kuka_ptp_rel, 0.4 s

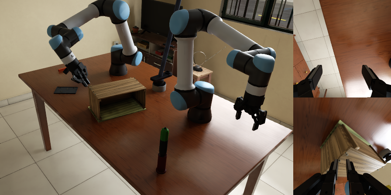R joints 14 25 80 85 68 -104, 565 -56 965, -40 29 -87, -86 -46 24, 18. L joints -78 -10 112 102 90 -90, 275 794 1021, -1 -1 -100, -21 -98 1, 84. Camera 1223 1163 1638, -60 -63 -49, -74 67 4

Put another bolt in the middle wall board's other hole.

R: PTP_REL {A1 -5.69, A2 -5.03, A3 7.98, A4 3.43, A5 -3.51, A6 18.91}
